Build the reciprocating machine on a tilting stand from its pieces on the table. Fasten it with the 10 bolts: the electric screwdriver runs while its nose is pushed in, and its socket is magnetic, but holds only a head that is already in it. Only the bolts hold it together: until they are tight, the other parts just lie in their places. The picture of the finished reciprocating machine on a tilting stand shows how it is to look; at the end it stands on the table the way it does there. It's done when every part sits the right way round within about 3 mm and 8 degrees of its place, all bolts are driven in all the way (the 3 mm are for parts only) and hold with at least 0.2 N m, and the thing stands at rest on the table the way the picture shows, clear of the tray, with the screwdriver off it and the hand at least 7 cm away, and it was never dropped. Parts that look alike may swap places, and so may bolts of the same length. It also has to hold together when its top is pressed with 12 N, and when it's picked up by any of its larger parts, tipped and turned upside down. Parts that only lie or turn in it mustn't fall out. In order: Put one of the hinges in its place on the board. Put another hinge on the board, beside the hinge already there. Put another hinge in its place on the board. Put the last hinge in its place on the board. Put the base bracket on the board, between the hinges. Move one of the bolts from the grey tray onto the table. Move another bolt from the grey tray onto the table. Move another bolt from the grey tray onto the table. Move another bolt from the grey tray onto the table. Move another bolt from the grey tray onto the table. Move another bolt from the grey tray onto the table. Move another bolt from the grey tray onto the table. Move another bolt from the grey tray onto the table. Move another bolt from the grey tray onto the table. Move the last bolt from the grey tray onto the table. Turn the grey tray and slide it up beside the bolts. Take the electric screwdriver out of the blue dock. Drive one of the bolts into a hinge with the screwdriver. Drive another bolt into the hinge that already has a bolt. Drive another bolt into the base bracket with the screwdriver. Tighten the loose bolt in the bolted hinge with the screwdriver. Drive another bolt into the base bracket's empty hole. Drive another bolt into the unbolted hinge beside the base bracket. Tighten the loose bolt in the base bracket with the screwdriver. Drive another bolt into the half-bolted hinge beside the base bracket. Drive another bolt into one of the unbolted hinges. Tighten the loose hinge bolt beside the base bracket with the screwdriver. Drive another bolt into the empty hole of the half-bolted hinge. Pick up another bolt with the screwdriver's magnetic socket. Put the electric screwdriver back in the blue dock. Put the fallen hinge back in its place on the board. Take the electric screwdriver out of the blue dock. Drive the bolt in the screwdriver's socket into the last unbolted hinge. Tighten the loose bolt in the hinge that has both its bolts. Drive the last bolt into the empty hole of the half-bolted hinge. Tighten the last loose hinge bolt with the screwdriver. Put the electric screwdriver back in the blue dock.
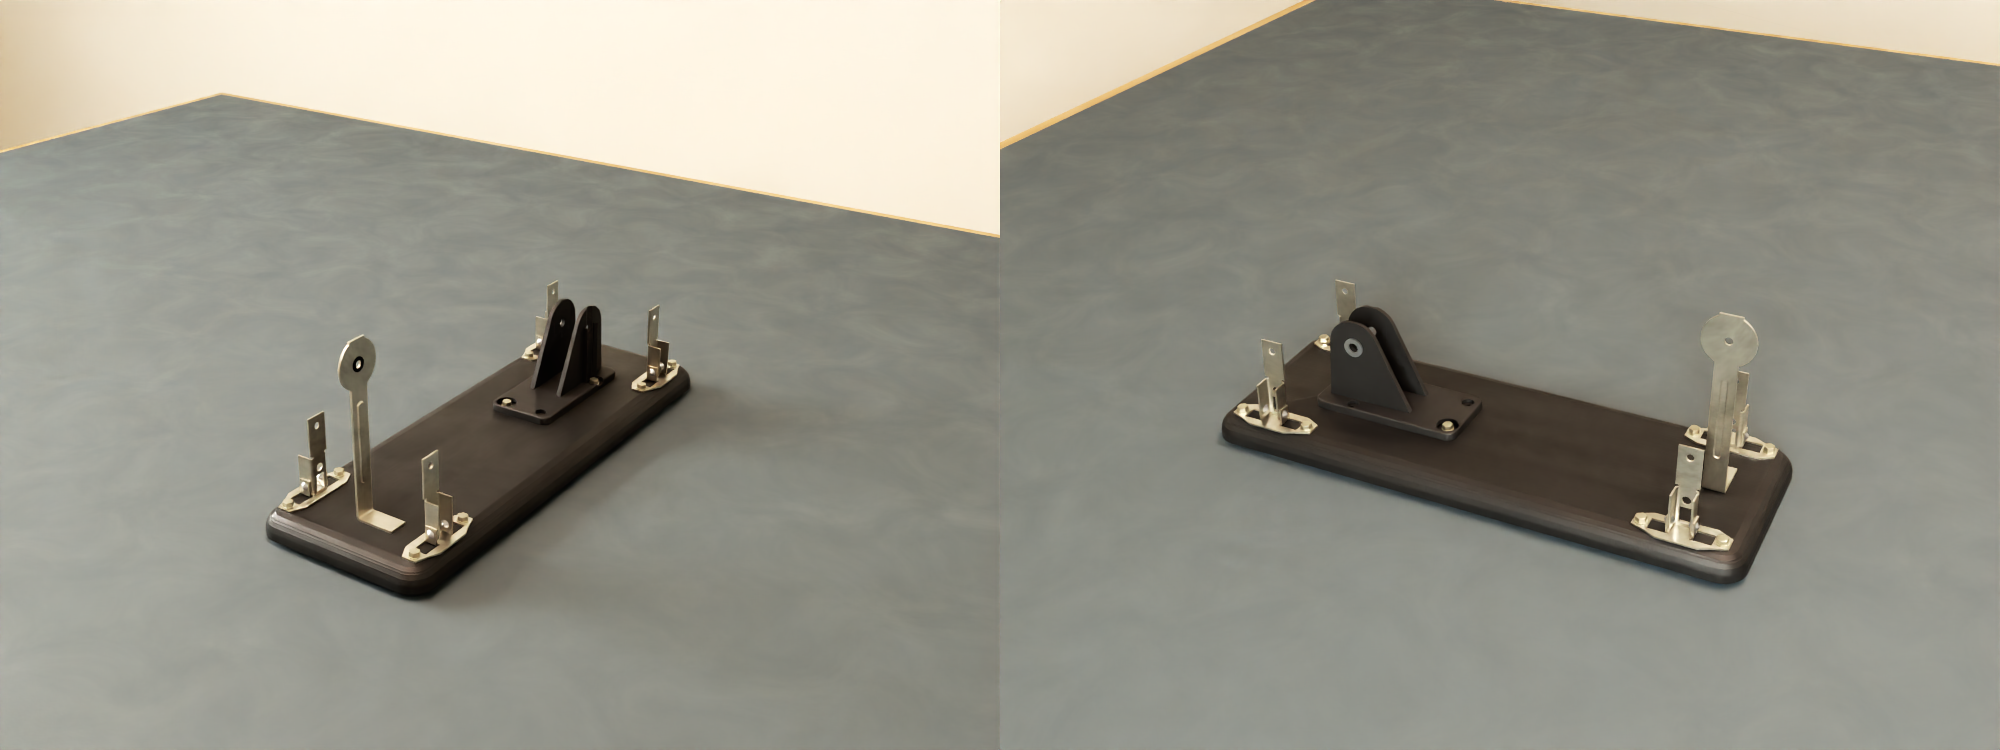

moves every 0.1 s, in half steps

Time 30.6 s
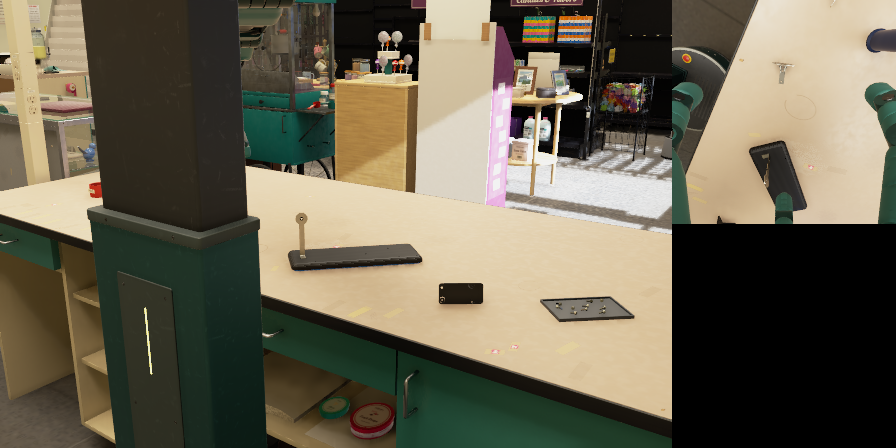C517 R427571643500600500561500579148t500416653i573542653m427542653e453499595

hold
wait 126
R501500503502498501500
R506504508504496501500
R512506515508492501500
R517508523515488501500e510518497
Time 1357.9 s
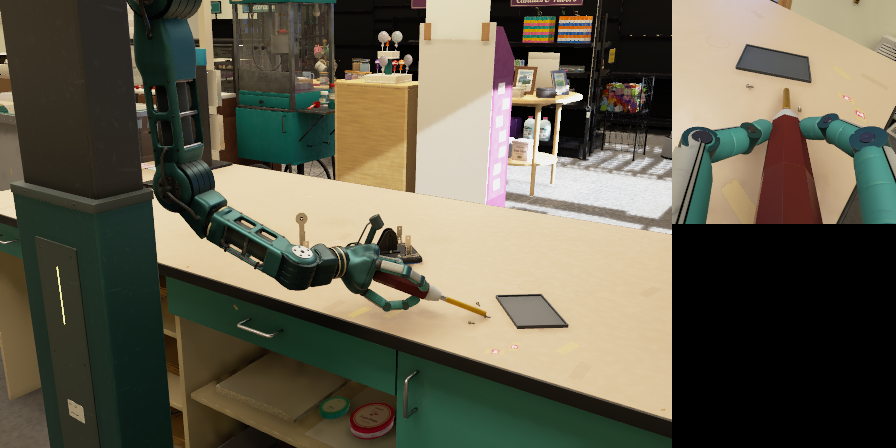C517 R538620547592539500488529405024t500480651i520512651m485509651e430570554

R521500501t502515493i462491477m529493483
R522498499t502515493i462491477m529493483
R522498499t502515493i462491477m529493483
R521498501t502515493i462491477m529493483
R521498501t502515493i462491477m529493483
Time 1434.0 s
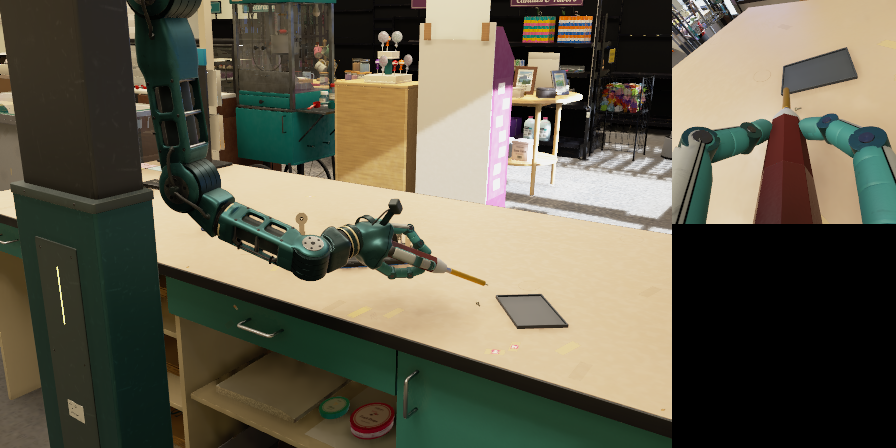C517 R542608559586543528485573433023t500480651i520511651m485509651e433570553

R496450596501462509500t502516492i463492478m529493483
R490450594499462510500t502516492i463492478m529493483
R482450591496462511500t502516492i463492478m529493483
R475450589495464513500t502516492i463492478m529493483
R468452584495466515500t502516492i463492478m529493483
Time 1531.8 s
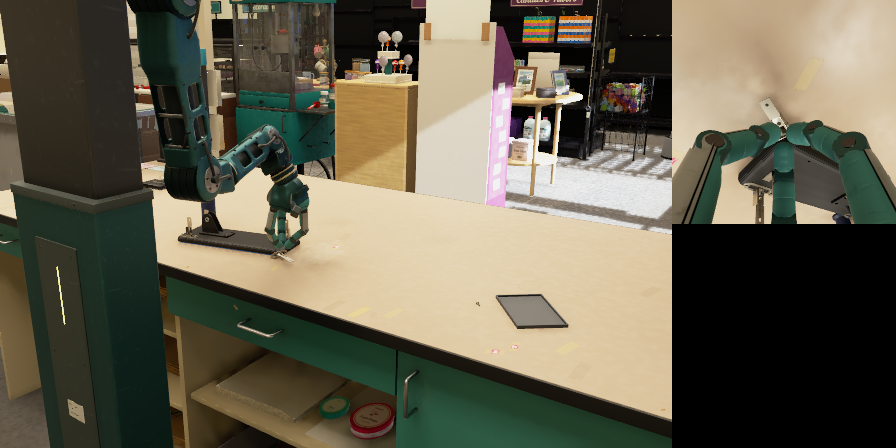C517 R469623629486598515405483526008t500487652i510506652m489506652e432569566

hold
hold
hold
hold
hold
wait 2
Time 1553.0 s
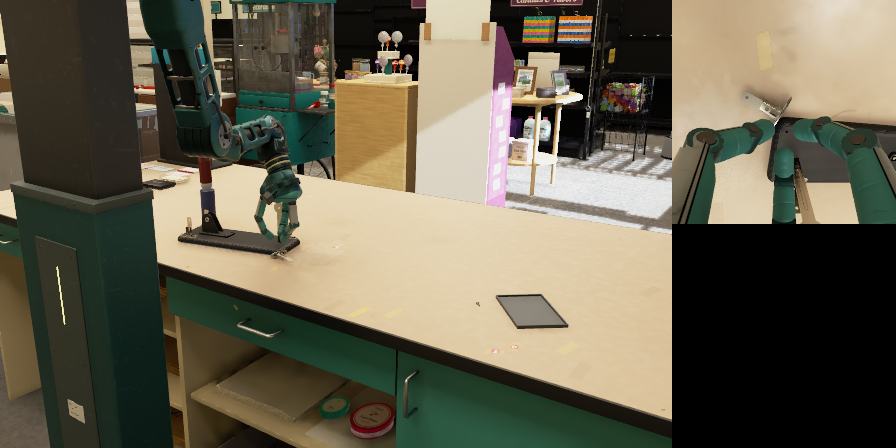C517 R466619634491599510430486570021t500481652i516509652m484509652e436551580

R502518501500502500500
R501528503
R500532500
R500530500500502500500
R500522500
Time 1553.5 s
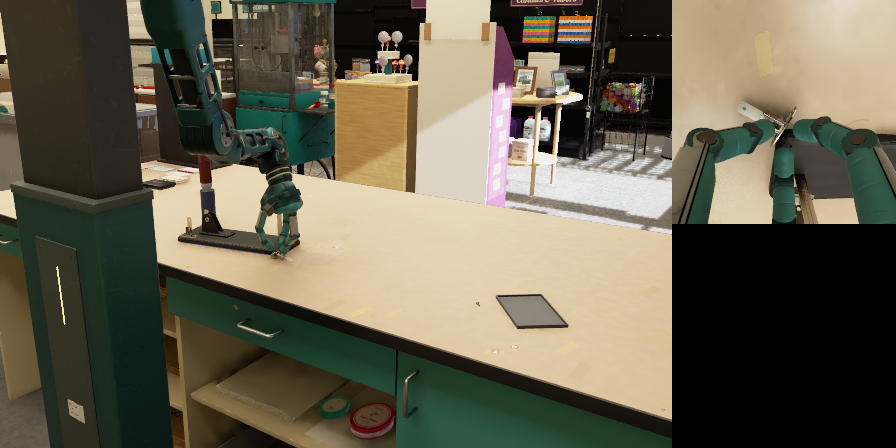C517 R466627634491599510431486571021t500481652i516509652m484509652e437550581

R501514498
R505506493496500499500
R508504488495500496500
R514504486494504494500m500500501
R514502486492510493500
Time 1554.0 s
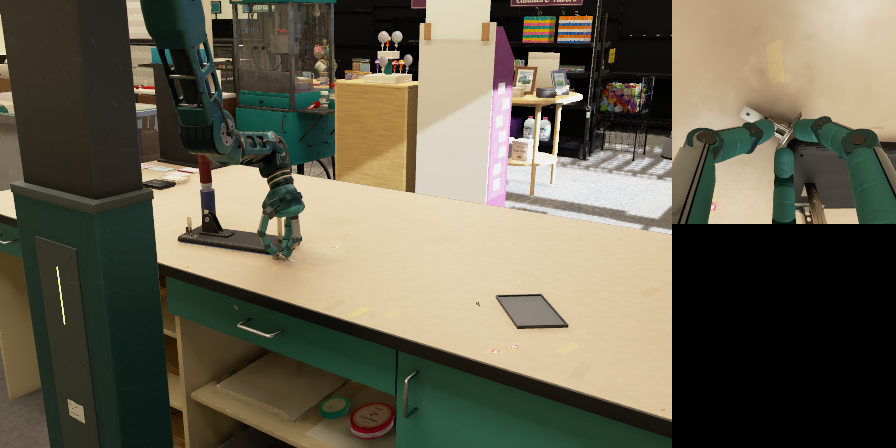C517 R468628632494600507433491573021t500481652i516509652m483510652e437550582

R514500486491518495500
R513500488491522495500
R513500488493526495500
R512500489495526496500
R513500488495528496500
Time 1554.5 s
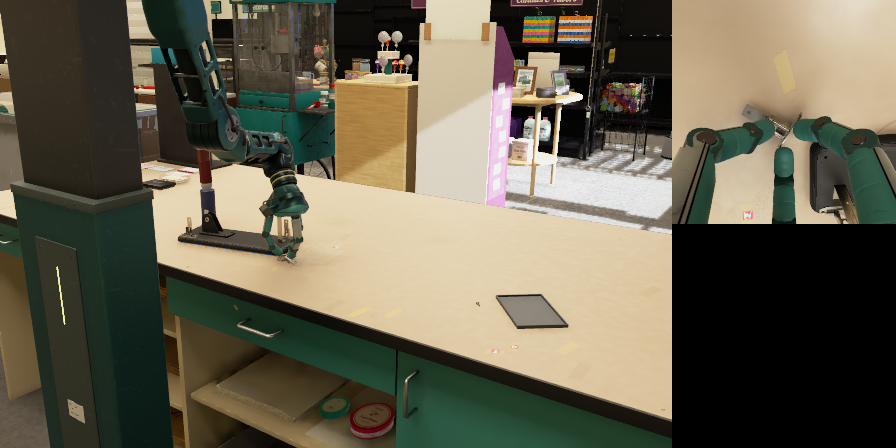C517 R471628629499600502448498585021t500481652i516509652m484509653e439549585

R514502486496528499500
R513502488498528499500
R513500488498528499500
R514500486500528500500
R514500486500526500500
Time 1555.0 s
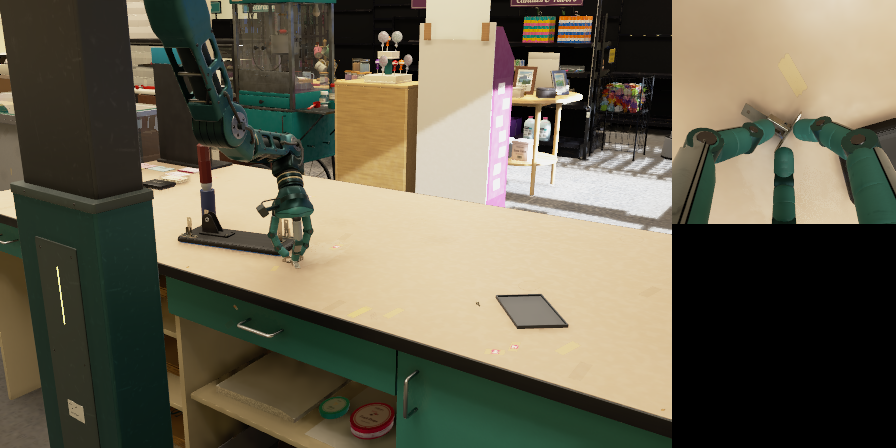C517 R475628625500600500474500597021t500481652i516509652m484509653e443547587

R512500485500526500500
R512500485500528500500
R514500486500528500500
R510500489500522500500
hold
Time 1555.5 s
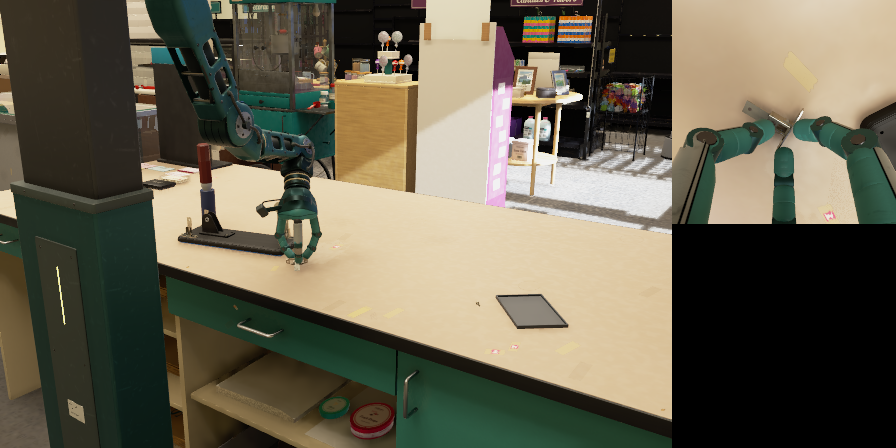C517 R478628622500600500497500600021t500481652i516509652m484509653e446547586

R501492498503500499500
R499474502513492494500
R499462504516484491500t500497500i503502500m497502500
R499472502506480496500
R499488504495478502500
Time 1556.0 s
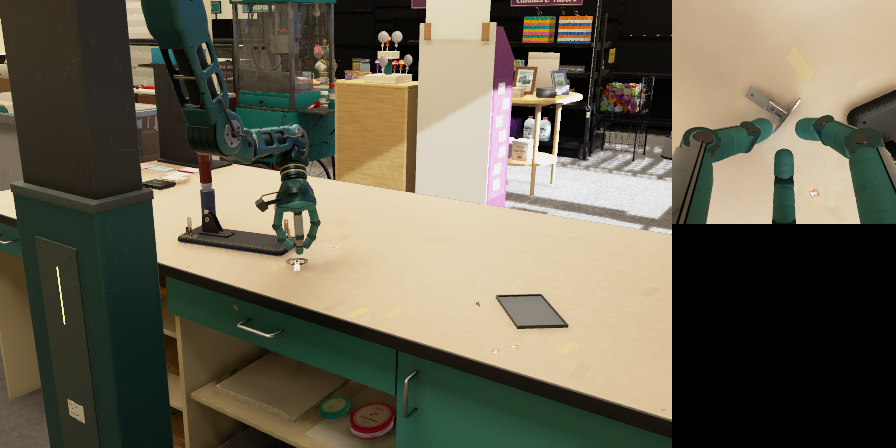C517 R478622622504600507487493599025t500479652i518510652m482510653e441550580

R500496506490478505500
R502498505489480502500
R501496503491478501500
R499494502495476502500
R500494500499476502500
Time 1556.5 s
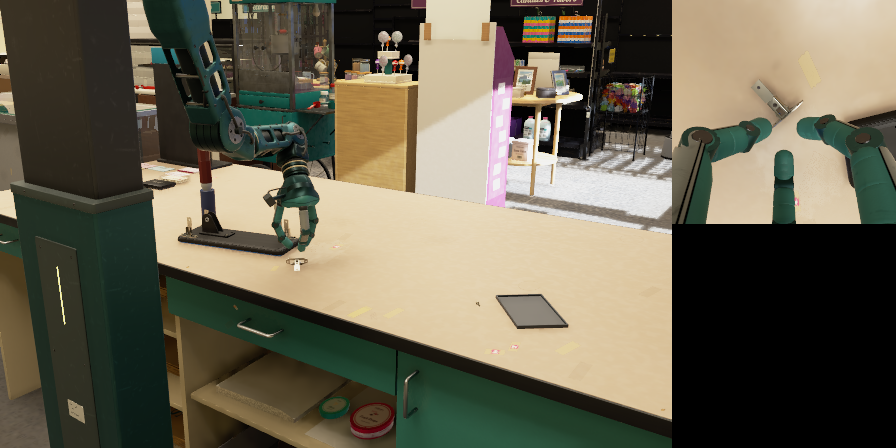C517 R478621623500600500465500594027t500478652i519511652m481511653e442549583

R500496500500476500500
R500498500500474500500
R499496504500474500500
R499496502500474500500
R499496502501474498500
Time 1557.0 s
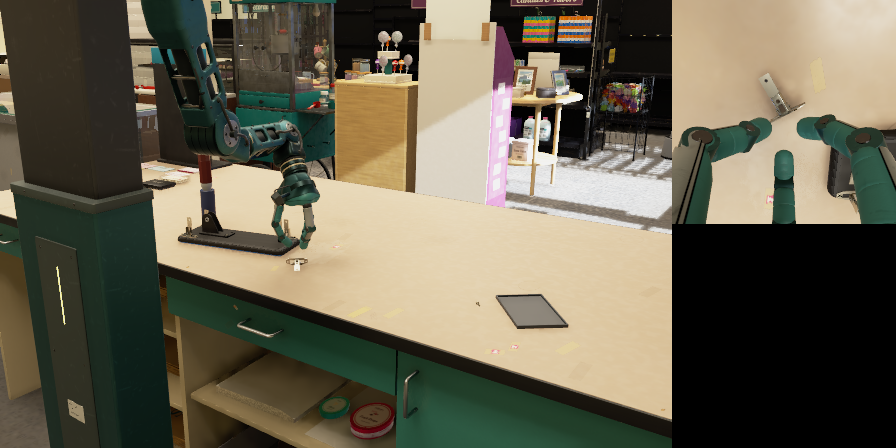C517 R478620623499600500446500584027t500478652i519511652m481511653e440550580

R499496502501474498500
R499496502500474500500
R500496500500474500500
R501494503500476500500
R499496502500476500500
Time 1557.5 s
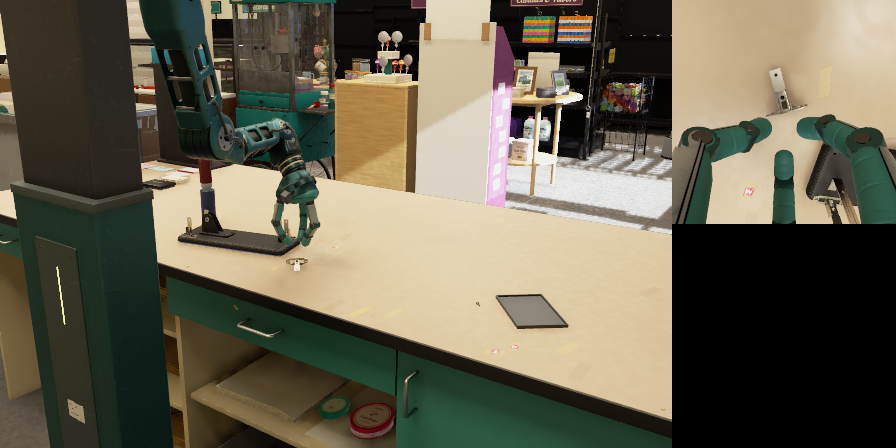C517 R478619624500600500427500568027t500478652i519511652m481511653e437551577

R499496502500474500500
R500496500500474500500
R502496501500476500500
R500498500500478500500
R499498502501484498500
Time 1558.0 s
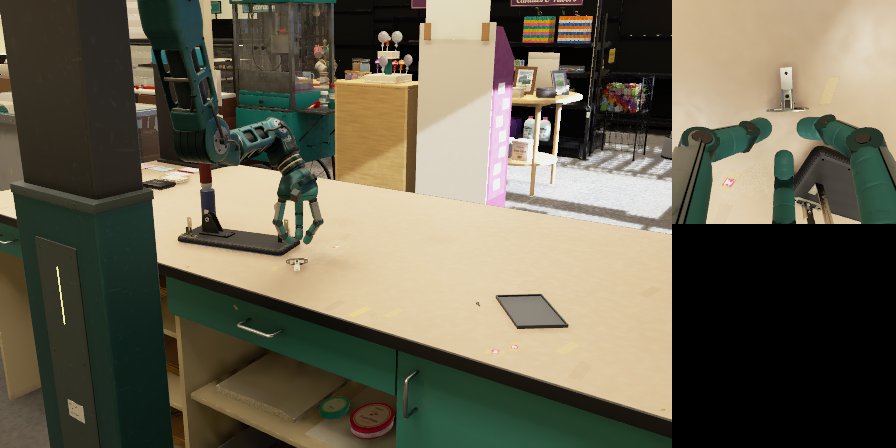C517 R478618624500600499413500549027t500478652i519511652m481511653e436552574

hold
R500500500500498500500
hold
hold
hold
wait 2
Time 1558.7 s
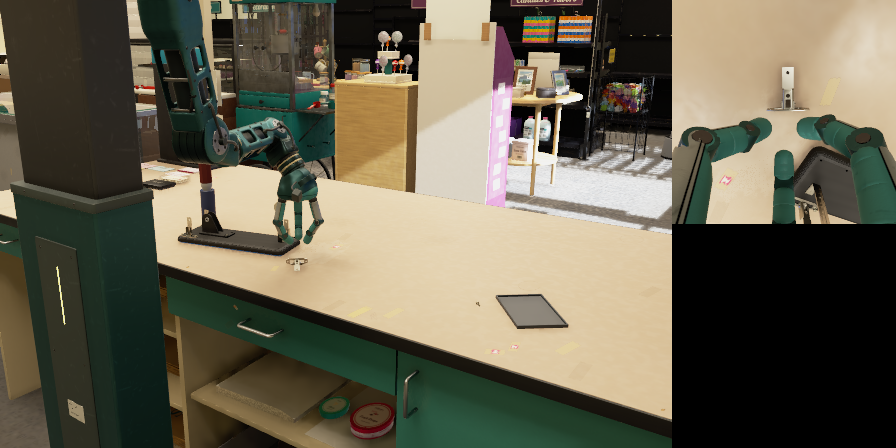C517 R478618624500600500412500547027t500478652i519511652m481511653e435553573

hold
hold
hold
hold
hold
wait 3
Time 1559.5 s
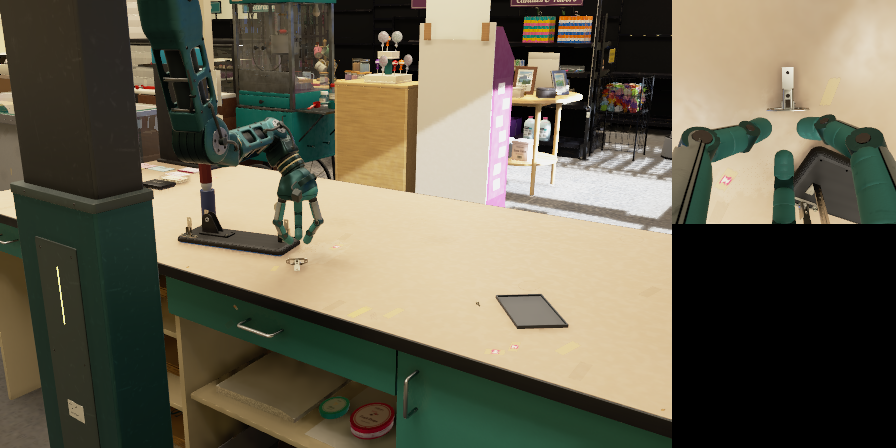C517 R478618624500600500412500547027t500478652i519511652m481511653e435553573

hold
hold
hold
hold
hold
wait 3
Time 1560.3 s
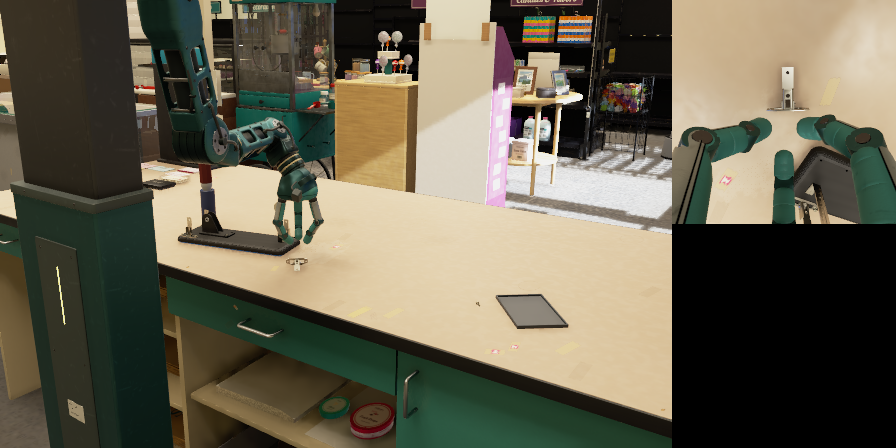C517 R478618624500600500412500547027t500478652i519511652m481511653e435553573

hold
hold
hold
hold
hold
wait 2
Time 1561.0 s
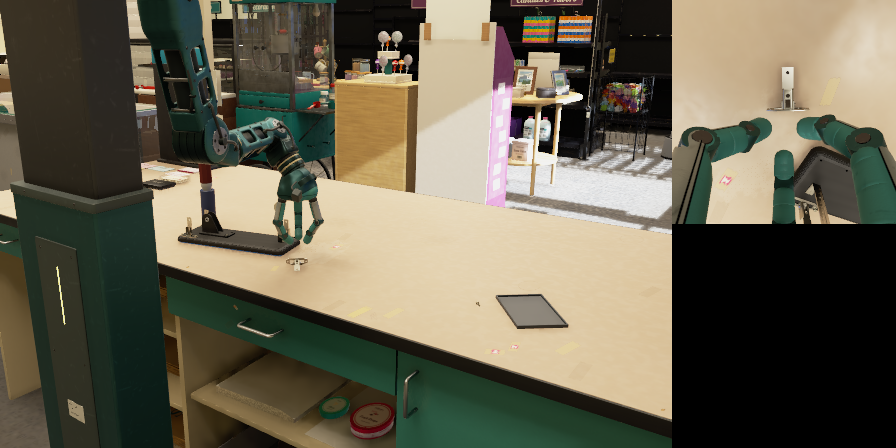C517 R478618624500600500412500547027t500478652i519511652m481511653e435553573

hold
hold
hold
hold
hold
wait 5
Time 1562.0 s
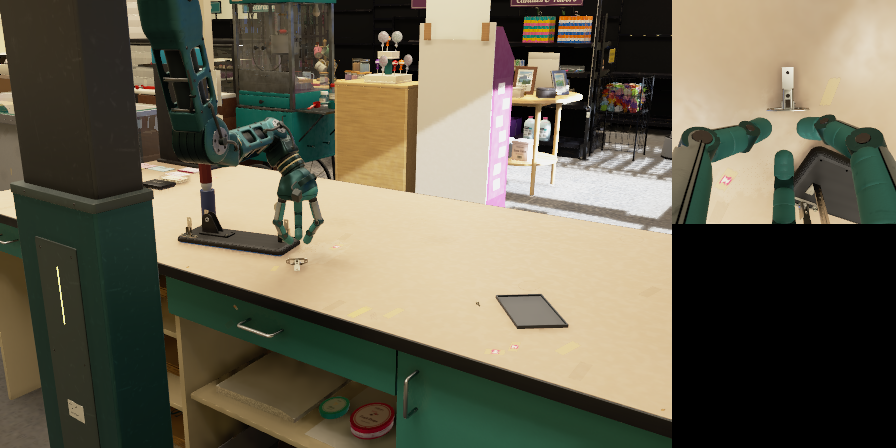C517 R478618624500600500412500547027t500478652i519511652m481511653e435553573

hold
hold
hold
hold
hold
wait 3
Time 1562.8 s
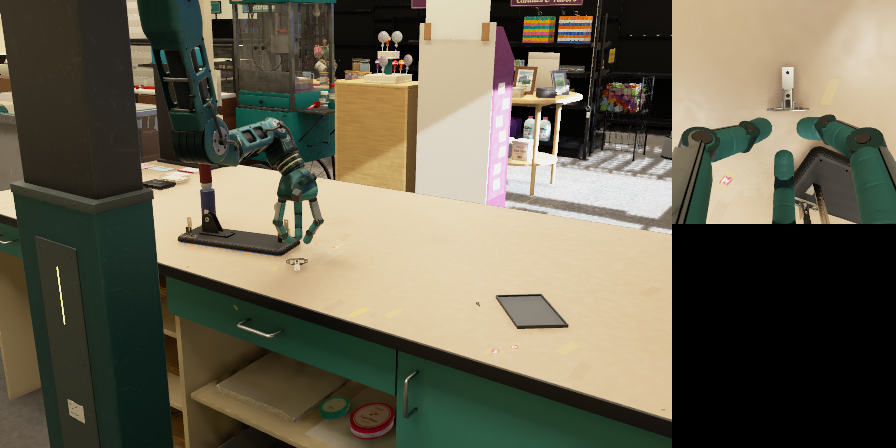C517 R478618624500600500412500547027t500478652i519511652m481511653e435553573

hold
hold
hold
hold
hold
hold
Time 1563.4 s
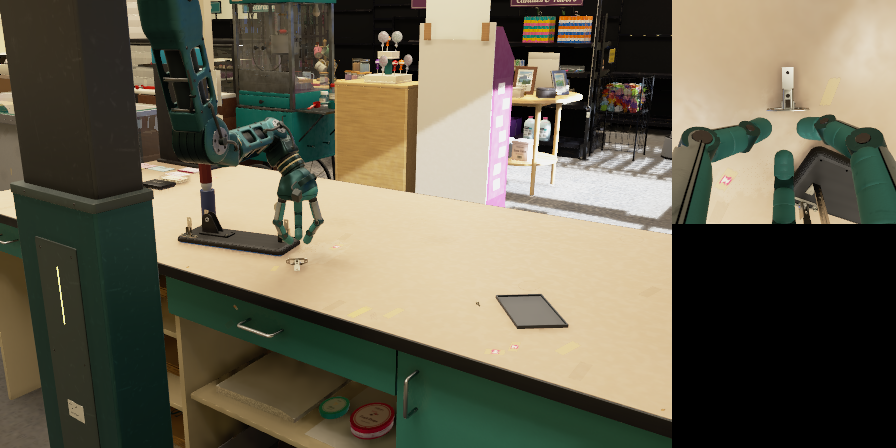C517 R478618624500600500412500547027t500478652i519511652m481511653e435553573

hold
hold
hold
hold
hold
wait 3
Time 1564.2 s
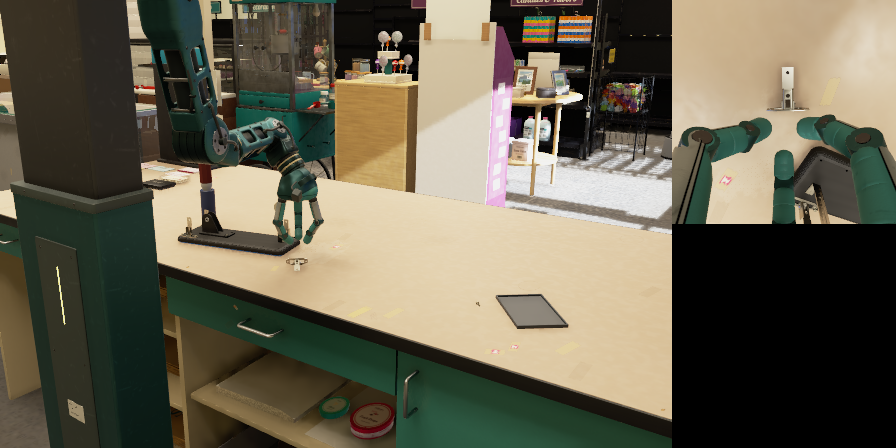C517 R478618624500600500412500547027t500478652i519511652m481511653e435553573

R497510501
R495524502502498501500
R493532502
R494536500500498500500
R496532501500498500500
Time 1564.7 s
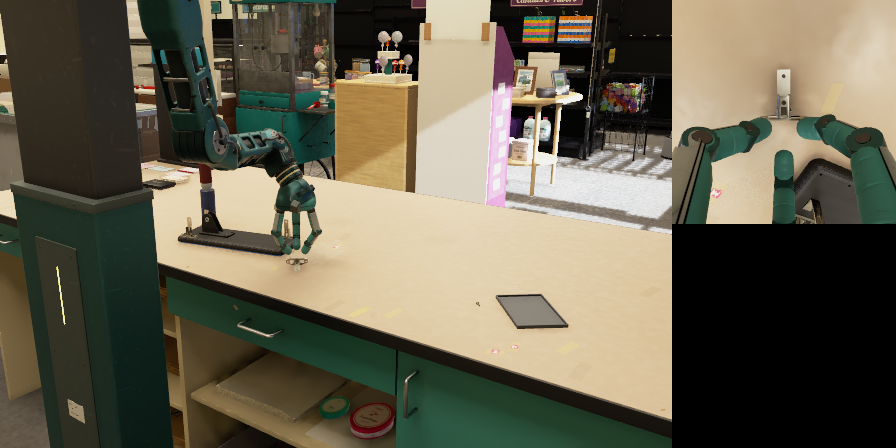C517 R477625624500600500411500546028t500478652i519511652m481511653e435553574

R497524501
R499514502
hold
R501504503
R500504506
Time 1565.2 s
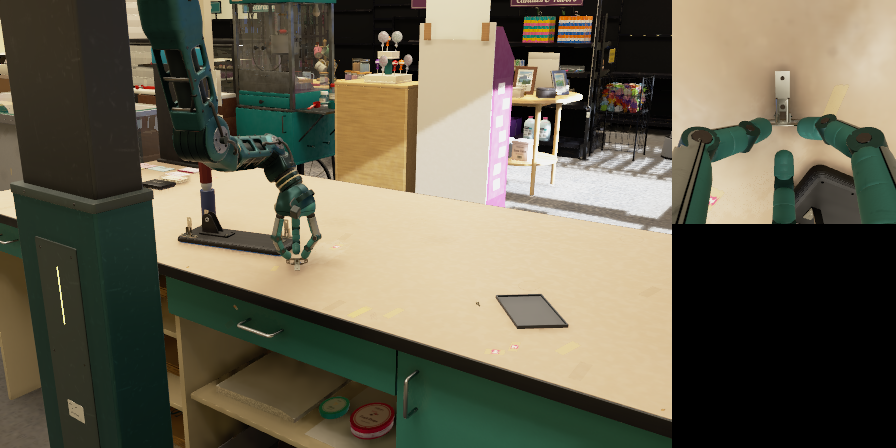C517 R477627625500600500411500546028t500478652i520511652m481511653e435552575

R499504510
R499506510i499499501
R499506508
R501504509
R501502509
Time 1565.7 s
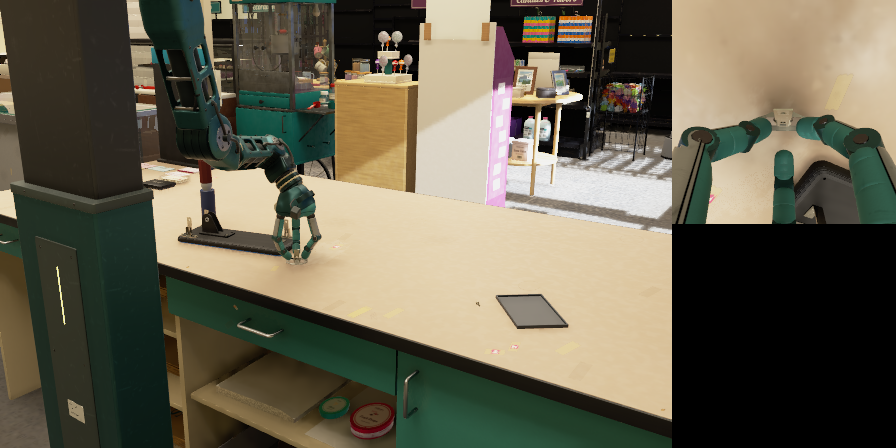C517 R477628627500600500411500546027t500478652i519511653m481511653e436552577

R499504508i500500499
R499506508
R499506508
R499506508
R498508506
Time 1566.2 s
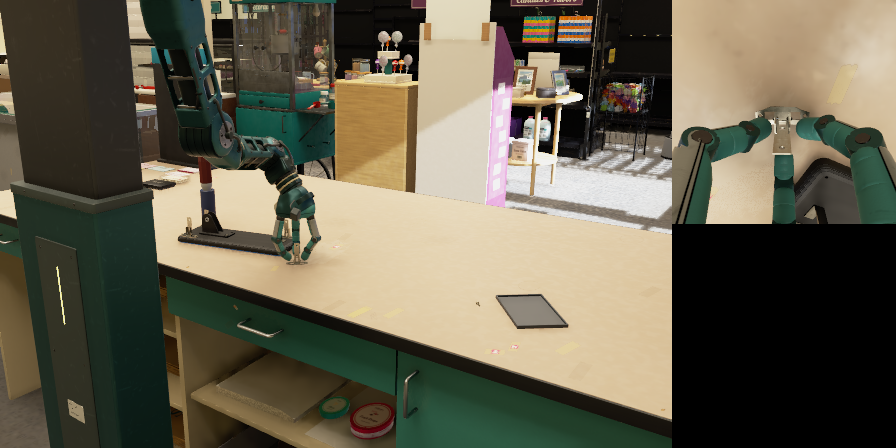C517 R476630629500600500411500546027t500478652i519511652m481511653e437551580

R499506502
hold
hold
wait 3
R500500500
hold
